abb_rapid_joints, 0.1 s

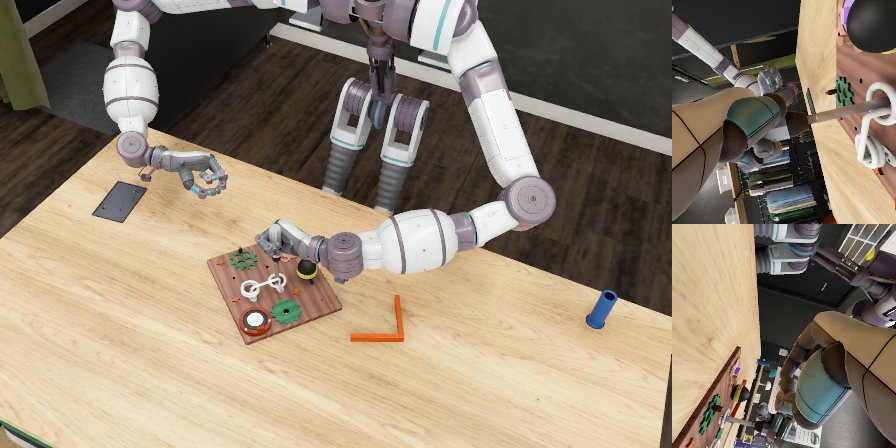R joints 67 73 -83 103 -19 68 -13, 483 -235 892, 38 88 -29, -90 43 12, 0, tips 24 48 133, 28 65 135, 9 54 85. L joints 66 44 -70 101 -42 35 22, 644 -43 910, 59 -73 -34, 74 66 -12, 0, tips 83 -118 98, 31 -42 81, 7 -44 71. Torso joints 502. Base. Camera 1550 543 2149, -64 -26 -72, -42 90 5
T_ROB_R: MoveAbsJ [67.2,73.3,-83.3,102.7,-19.3,67.5,-13.0], vmax, fine, tool0;
T_ROB_R: g_MoveTo 0.0;
T_ROB_R: Set_thumb [23.9,48.4,132.7];
T_ROB_R: Set_index [27.8,64.7,135.4];
T_ROB_R: Set_middle [9.1,54.3,84.5];
T_ROB_L: MoveAbsJ [65.5,44.4,-70.4,101.2,-42.3,35.1,22.0], vmax, fine, tool0;
T_ROB_L: g_MoveTo 0.0;
T_ROB_L: Set_thumb [83.5,-117.9,97.7];
T_ROB_L: Set_index [31.2,-41.7,81.0];
T_ROB_L: Set_middle [7.0,-44.5,71.2];
Set_torso [502.2];
Set_base [0.0,0.0,0.0];

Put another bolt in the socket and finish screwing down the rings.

T_ROB_R: MoveAbsJ [67.2,72.0,-84.8,103.0,-16.0,66.4,-17.6], vmax, fine, tool0;
T_ROB_R: Set_thumb [24.0,50.0,131.9];
T_ROB_R: Set_index [27.7,62.8,134.5];
T_ROB_R: Set_middle [9.0,54.3,84.4];
T_ROB_L: MoveAbsJ [64.9,44.4,-69.9,101.0,-42.0,35.3,21.1], vmax, fine, tool0;
T_ROB_L: Set_thumb [83.9,-118.0,98.0];
T_ROB_L: Set_index [31.3,-44.3,77.8];
T_ROB_L: Set_middle [7.6,-48.6,68.7];
Set_torso [501.3];
